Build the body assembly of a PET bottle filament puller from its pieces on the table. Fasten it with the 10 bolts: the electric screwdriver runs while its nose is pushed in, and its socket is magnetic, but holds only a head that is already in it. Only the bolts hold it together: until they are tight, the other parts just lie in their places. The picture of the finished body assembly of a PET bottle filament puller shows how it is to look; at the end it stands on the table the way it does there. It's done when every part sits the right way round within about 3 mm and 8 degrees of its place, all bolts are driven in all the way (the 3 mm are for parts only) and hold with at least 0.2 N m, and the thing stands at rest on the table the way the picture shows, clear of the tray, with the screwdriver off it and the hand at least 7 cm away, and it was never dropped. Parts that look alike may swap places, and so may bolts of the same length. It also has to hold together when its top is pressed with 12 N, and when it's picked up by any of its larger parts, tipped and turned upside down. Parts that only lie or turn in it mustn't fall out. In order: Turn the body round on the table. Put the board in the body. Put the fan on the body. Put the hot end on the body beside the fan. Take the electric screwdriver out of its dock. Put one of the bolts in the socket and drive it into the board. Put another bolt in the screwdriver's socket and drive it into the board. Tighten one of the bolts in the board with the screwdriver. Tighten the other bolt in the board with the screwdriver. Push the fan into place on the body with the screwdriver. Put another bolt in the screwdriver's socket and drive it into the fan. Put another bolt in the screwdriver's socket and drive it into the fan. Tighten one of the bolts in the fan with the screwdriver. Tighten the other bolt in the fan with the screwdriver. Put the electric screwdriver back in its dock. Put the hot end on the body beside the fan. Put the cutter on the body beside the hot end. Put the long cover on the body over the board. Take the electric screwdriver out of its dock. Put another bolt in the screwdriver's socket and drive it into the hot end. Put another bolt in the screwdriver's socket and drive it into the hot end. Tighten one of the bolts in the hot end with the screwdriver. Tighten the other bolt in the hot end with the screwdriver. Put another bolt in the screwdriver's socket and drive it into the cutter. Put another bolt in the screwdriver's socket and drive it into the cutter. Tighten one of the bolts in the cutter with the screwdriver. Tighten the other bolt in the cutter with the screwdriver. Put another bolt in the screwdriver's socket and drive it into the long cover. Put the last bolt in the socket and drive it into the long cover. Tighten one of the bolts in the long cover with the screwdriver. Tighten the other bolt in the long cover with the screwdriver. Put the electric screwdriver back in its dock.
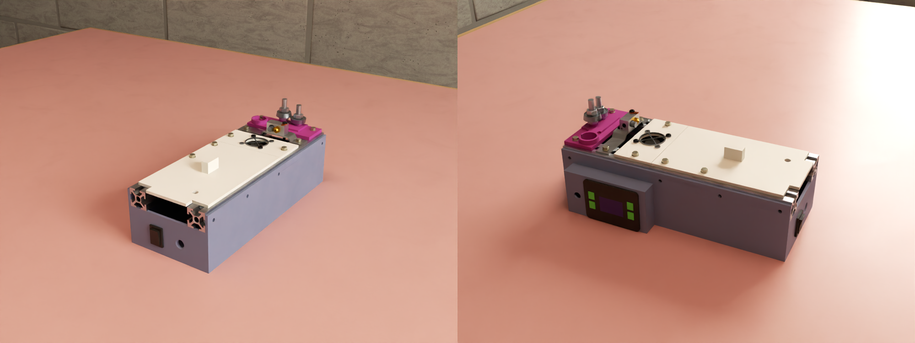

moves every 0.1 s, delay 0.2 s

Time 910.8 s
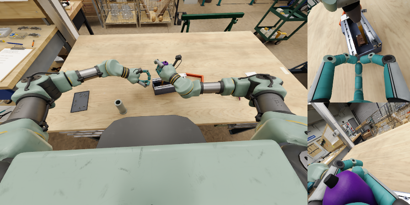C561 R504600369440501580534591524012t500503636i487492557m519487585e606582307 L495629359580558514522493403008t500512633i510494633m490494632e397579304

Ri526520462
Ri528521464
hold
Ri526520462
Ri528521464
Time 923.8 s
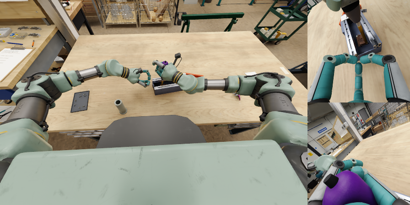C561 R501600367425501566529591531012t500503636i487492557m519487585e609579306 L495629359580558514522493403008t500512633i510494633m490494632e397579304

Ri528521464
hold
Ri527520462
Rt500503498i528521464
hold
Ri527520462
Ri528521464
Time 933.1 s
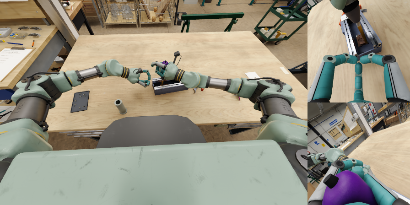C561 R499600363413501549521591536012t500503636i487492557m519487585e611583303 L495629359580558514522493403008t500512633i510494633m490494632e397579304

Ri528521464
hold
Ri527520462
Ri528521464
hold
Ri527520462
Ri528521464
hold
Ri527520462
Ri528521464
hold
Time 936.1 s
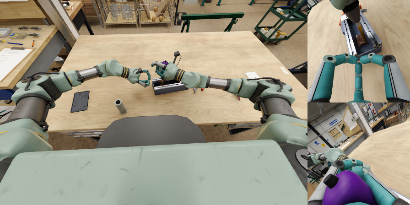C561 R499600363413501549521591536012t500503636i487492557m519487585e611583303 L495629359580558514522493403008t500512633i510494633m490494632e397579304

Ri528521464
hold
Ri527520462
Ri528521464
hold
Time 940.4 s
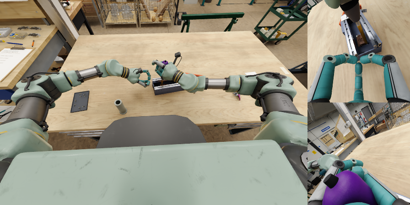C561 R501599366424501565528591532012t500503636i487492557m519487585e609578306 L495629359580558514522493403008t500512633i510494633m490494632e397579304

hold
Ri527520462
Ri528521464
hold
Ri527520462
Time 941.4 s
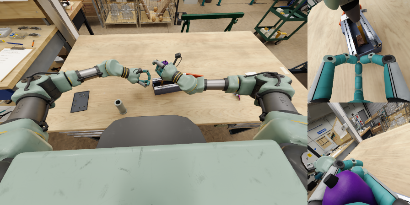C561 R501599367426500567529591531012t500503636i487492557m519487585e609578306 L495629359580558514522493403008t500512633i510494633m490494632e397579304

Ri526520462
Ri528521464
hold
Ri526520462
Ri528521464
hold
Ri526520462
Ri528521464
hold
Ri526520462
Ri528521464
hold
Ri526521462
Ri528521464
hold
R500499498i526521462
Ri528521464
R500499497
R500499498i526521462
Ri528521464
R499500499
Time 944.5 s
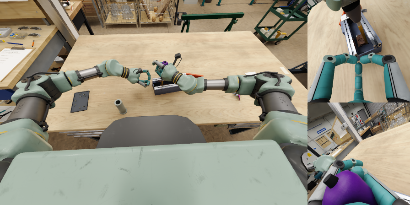C561 R501600366426501567530590531012t500503636i487492557m519487585e609578307 L495629359580558514522493403008t500512633i510494633m490494632e397579304

Ri528521464
hold
Ri526520462
Ri528521464
hold
Ri526520462
Ri528521464
hold
Ri526520462
Ri528521464
hold
Ri526520462
Ri528521464
hold
Ri527520462
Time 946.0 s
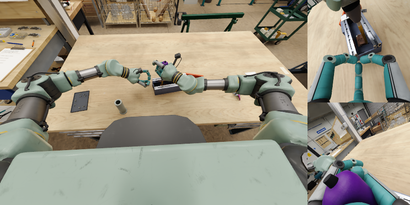C561 R501600366426501567530590531012t500503635i487492557m519487585e609578307 L495629359580558514522493403008t500512633i510494633m490494632e397579304

Ri528521464
hold
Rt500503499i527520462
Ri528521464
hold
Ri527520462
Ri528521464
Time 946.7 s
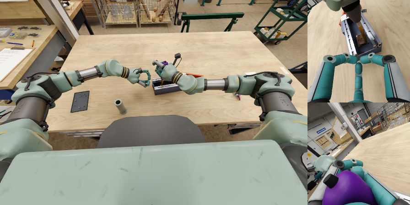C561 R501600366426501567530590531012t500503636i487492557m519487585e609578307 L495629359580558514522493403008t500512633i510494633m490494632e397579304

hold
Ri527520462
Ri528521464
hold
Ri527520462
Ri528521464
hold
Ri527520462
Ri528521464
Rt500503499
Ri527520462
Ri528521464
Rt500503498
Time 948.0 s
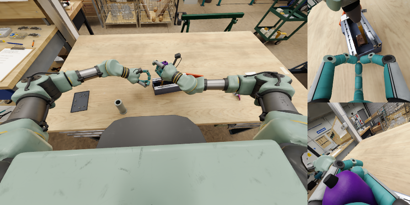C561 R501600366426501567530590531012t500503636i487492557m519487585e609578307 L495629359580558514522493403008t500512633i510494633m490494632e397579304

Ri527520462
Rt500502498i528521464
hold
Ri527520462
Ri528521464
Rt500503499
Ri527520462
Ri528521464
hold
Ri527520462
Ri528521464
hold
Ri527520462
Ri528521464
hold
Ri527520462
Ri528521464
Rt500504498
Ri527520462
Ri528521464
hold
Ri527520462
Ri528521464
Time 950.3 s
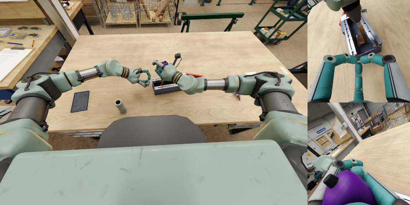C561 R501600366426501567530590531012t500503636i487492557m519487585e609578307 L495629359580558514522493403008t500512633i510494633m490494632e397579304

hold
Ri527520462
Rt500503499i528521464
hold
Ri527520462
Rt500503498i528521464
hold
Ri527520462
Ri528521464
hold
Rt500502499i527520462
R500498499i528521464
hold
R500497499i527520462
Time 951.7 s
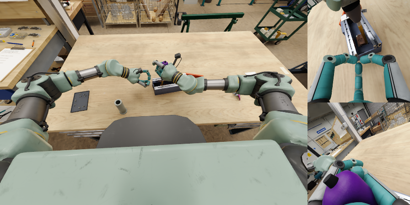C561 R501600366426501567530590531012t500503636i487492557m519487585e609578307 L495629359580558514522493403008t500512633i510494633m490494632e397579304

Ri528521464
hold
Ri527520462
Ri528521464
hold
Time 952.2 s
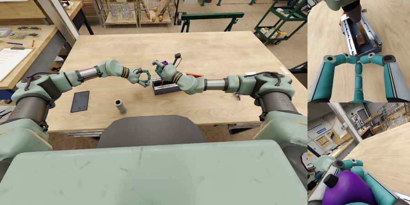C561 R501600366426501567529590531012t500503636i487492557m519487585e609578306 L495629359580558514522493403008t500512633i510494633m490494632e397579304

Ri527520462
Ri528521464
hold
Ri527520462
Ri528521464
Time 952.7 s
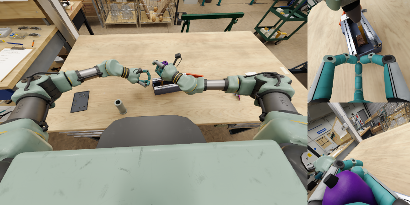C561 R501600366426501567529591531012t500503636i487492557m519487585e609579306 L495629359580558514522493403008t500512633i510494633m490494632e397579304

hold
Ri527520462
Ri528521464
hold
Ri526520462
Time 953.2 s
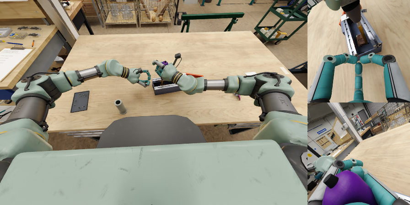C561 R501600366426500567529591531012t500503636i487492557m519487585e609579306 L495629359580558514522493403008t500512633i510494633m490494632e397579304

Ri528521464
hold
Ri526520462
Ri528521464
hold
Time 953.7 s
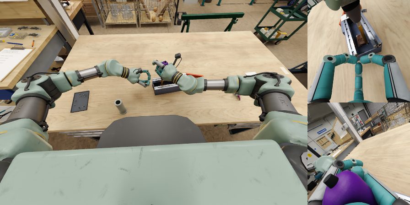C561 R501600366426500567529591531012t500503636i487492557m519487585e609579306 L495629359580558514522493403008t500512633i510494633m490494632e397579304

Ri526520462
Ri528521464
hold
Ri526520462
Ri528521464
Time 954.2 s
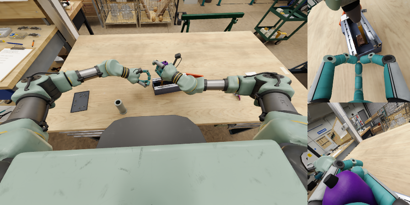C561 R501600366426500567529591531012t500503636i487492557m519487585e609579306 L495629359580558514522493403008t500512633i510494633m490494632e397579304

hold
Ri526521462
Ri528521464
hold
Ri526521462
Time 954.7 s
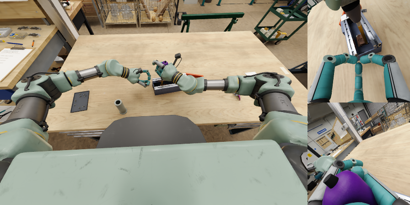C561 R501600366426500567529591531012t500503636i487492557m519487585e609579306 L495629359580558514522493403008t500512633i510494633m490494632e397579304

Ri528521464
hold
Ri526521462
Ri528521464
hold
Ri526521462
Ri528521464
hold
Ri526521462
Ri528521464
hold
Ri526521462
Ri528521464
hold
Ri526521462
Ri528521464
hold
Ri526521462
Ri528521464
hold
Ri526521462
Ri528521464
hold
Ri526521462
Ri528521464
hold
Ri526521462
Ri528521464
hold
Ri526521462
Ri528521464
hold
Ri526521462
Ri528521464
hold
Ri526521462
Ri528521464
hold
Ri526521462
Ri528521464
hold
Ri526521462
Ri528521464
hold
Ri526521462
Ri528521464
hold
Ri526521462
Ri528521464
hold
Ri526521462
Ri528521464
R500499499
Ri526521462
Ri528521464
R500499500
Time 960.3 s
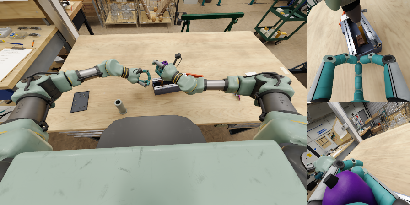C561 R501600366426500567529591531012t500503636i487492557m519487585e609579306 L495629359580558514522493403008t500512633i510494633m490494632e397579304

Ri526520462
Ri528521464
hold
Ri526521462
Ri528521464
hold
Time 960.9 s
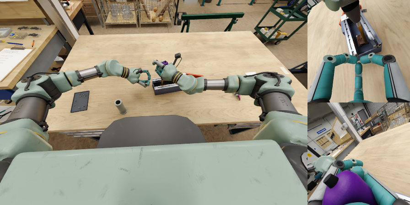C561 R501600367426501567529591531012t500503636i487492557m519487585e609579306 L495629359580558514522493403008t500512633i510494633m490494632e397579304

Rt500502499i526520462
Ri528521464
hold
Ri526520462
Ri528521464
hold
Ri526520462
Ri528521464
hold
Ri526521462
Ri528521464
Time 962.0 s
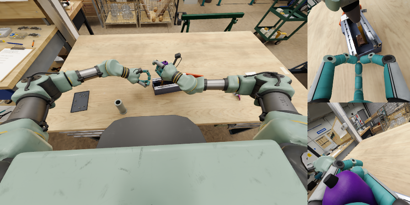C561 R501600367426501567529591531011t500503636i487492557m519487585e609578307 L495629359580558514522493403008t500512633i510494633m490494632e397579304

Rt500503499
Ri526520462
Ri528521464
hold
Ri526520462
Ri528521464
hold
Ri526520462
Ri528521464
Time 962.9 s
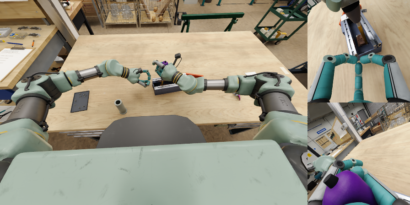C561 R501600367426501567529591531011t500503636i487492557m519487585e609579306 L495630359580558514522493403008t500512633i510494633m490494632e397579304

hold
Ri526521462
Ri528521464
hold
Ri526521462
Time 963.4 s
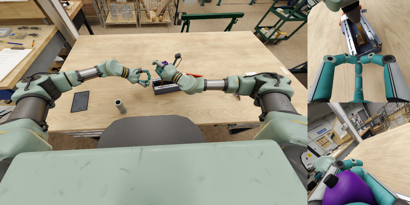C561 R501600367426500567529591531011t500503636i487492557m519487585e609579306 L495629359580558514522493403008t500512633i510494633m490494632e397579304

Rt500502499i528521464
hold
Ri526520462
Ri528521464
hold
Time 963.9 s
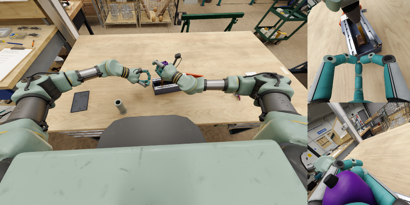C561 R501600367426500567529591531011t500502637i487492557m519487585e609579306 L495629359580558514522493403008t500512633i510494633m490494632e397579304

Ri526520462
Ri528521464
hold
Ri526521462
Ri528521464
hold
Ri526521462
Ri528521464
hold
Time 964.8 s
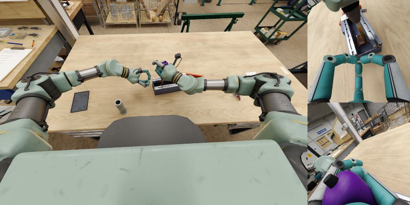C561 R501600367426500567529591531011t500502637i487492557m519487585e609579306 L495629359580558514522493403008t500512633i510494633m490494632e397579304

Ri526520462
Ri528521464
Rt500503499
Ri526520462
Rt500503498i528521464
hold
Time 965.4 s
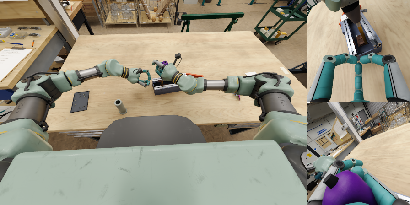C561 R501600367426500567529591531011t500502637i487492557m519487585e609579306 L495629359580558514522493403008t500512633i510494633m490494632e397579304

Rt500505496i526520462
Rt500502499i528521464
Rt500502499
Ri526521462
Ri528521464
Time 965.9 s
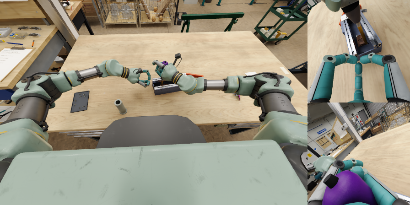C561 R501600367426500567529591531012t500503635i487492557m519487585e609579306 L495629359580558514522493403008t500512633i510494633m490494632e397579304

hold
Ri526521462
Ri528521464
hold
Ri526520462
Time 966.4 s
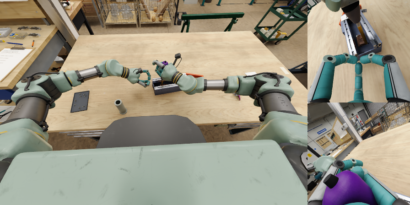C561 R501600367426500567529591531012t500503636i487492557m519487585e609579306 L495629359580558514522493403008t500512633i510494633m490494632e397579304

Ri528521464
hold
Ri526520462
Ri528521464
hold
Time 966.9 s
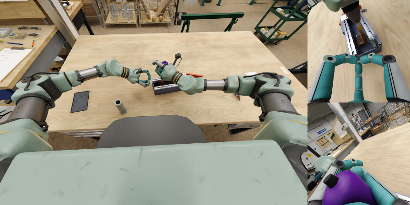C561 R501600367426500567529591531012t500503636i487492557m519487585e609579306 L495629359580558514522493403008t500512633i510494633m490494632e397579304

Ri526521462
Ri528521464
hold
Ri526520462
Ri528521464
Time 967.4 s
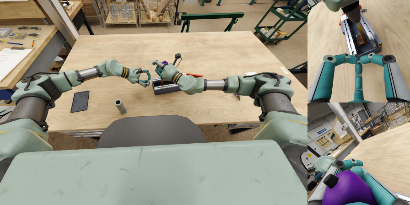C561 R501600367426500567529591531011t500503636i487492557m519487585e609579306 L495629359580558514522493403008t500512633i510494633m490494632e397579304

hold
Ri526520462
Ri528521464
Rt500503498
Ri526521462
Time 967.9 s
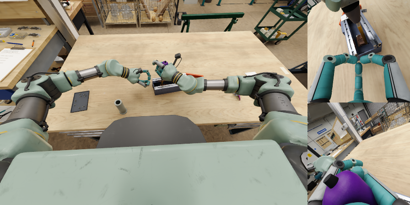C561 R501600367426500567529591531012t500503636i487492557m519487585e609579306 L495629359580558514522493403008t500512633i510494633m490494632e397579304

Ri528521464
R500497498
R501496499i526521462
R502496500499503499500i528521464
R502497501499506499500
R502498502499508499500i526520462
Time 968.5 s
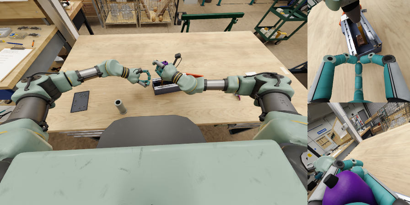C561 R501600367426500568529591531012t500503635i487492557m519487585e609579306 L495629359580558514522493403008t500512633i510494633m490494632e397579304

R502499502500508499500i528521464
R501500501
R500500500i526520462
R500500499t500503499i528521464
R500499499499500500500
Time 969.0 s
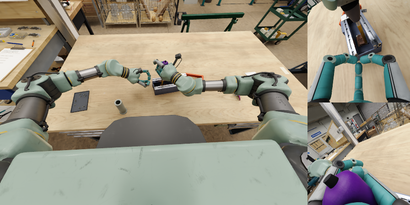C561 R502600368433501574532590528012t500503635i487492557m519487585e607579307 L495629359580558514522493403008t500512633i510494633m490494632e397579304

R500497498i526520462
R500496499499501500500i528521464
R501496500500504499500
R502497501500506499500i526521462
R503498501499508499500i528521464
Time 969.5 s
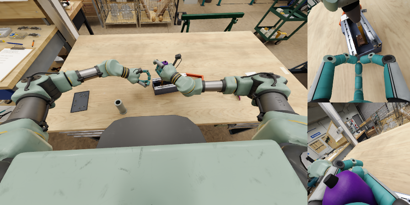C561 R502600368434501575532591527012t500503636i487492557m519487585e607580307 L495629359580558514522493403008t500512633i510494633m490494632e397579304

R504499501499507500500
R502500500i526521462
Ri528521464
R500500499
Ri526520462
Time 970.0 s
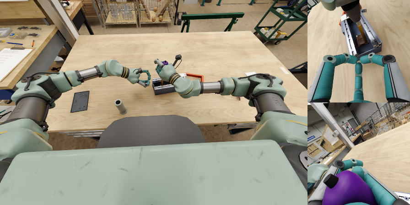C561 R504600369441501581534591524012t500503636i487492557m519487585e605582307 L495629359580558514522493403008t500512633i510494633m490494632e397579304

R500498498i528521464
R501497499499502499500
R502497500500504499500t500502499i526520462
R503497502500507500500i528521464
R503498501499508500500
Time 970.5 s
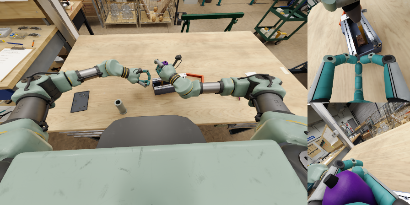C561 R504600369442502581535591523012t500503636i487492557m519487585e605582308 L495629359580558514522493403008t500512633i510494633m490494632e397579304

R502498501499507500500i526521462
R501499500i528521464
R501500500500502499500
R501500499i526521462
Ri528521464
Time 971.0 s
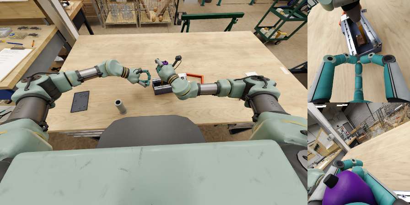C561 R505600370450502586537591520012t500503636i487492557m519487585e603585308 L495629359580558514522493403008t500512633i510494633m490494632e397579304

hold
Ri526520462
Ri528521464
hold
R500499499i526520462
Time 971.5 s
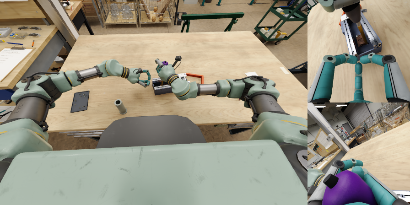C561 R505600370450502587537591520012t500503636i487492557m519487585e603585308 L495629359580558514522493403008t500512633i510494633m490494632e397579304

Ri528521464
hold
Ri526520462
Ri528521464
hold
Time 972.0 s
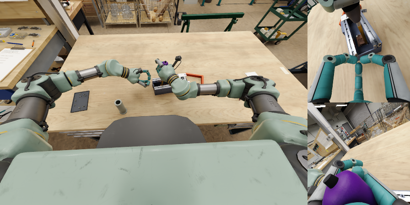C561 R506600371450502587538591520012t500503636i487492557m519487585e603585308 L495629359580558514522493403008t500512633i510494633m490494632e397579304

Ri526520462
Rt500503498i528521464
hold
Ri526520462
Ri528521464
hold
Ri526520462
Ri528521464
hold
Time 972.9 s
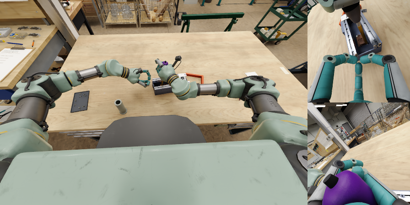C561 R505600371450502587538591520012t500503635i487492557m519487585e603585308 L495629359580558514522493403008t500512633i510494633m490494632e397579304

Ri526520462
Ri528521464
hold
Ri526520462
Ri528521464
hold
Ri526520462
Ri528521464
hold
Ri527520462
Ri528521464
hold
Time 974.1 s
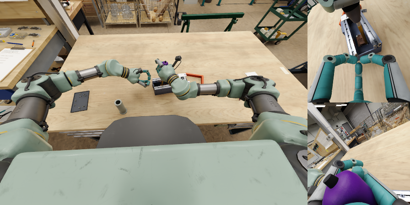C561 R505600371450502587538591520012t500503635i487492557m519487585e603585308 L495629359580558514522493403008t500512633i510494633m490494632e397579304

Ri526520462
Ri528521464
hold
Ri527520462
Ri528521464
Rt500503499
Ri526520462
Ri528521464
hold
Ri527520462
Ri528521464
hold
Ri526520462
Ri528521464
